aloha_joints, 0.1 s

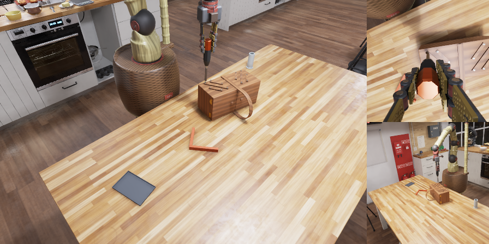R joints -13 -17 26 114 0 57 33, 400 89 1111, -2 0 -100, 34 94 -1, 31. Torso joints 225. Base. Camera 1090 -684 1587, -55 49 -67, 68 73 -2
[-0.233, -0.290, 0.461, 1.987, 0.005, 0.994, 0.583, 0.24, 0.225, 0.000, 0.000, 0.000]

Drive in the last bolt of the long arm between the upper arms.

[-0.231, -0.288, 0.462, 1.988, 0.012, 0.994, 0.577, 0.00, 0.225, 0.000, 0.000, 0.000]
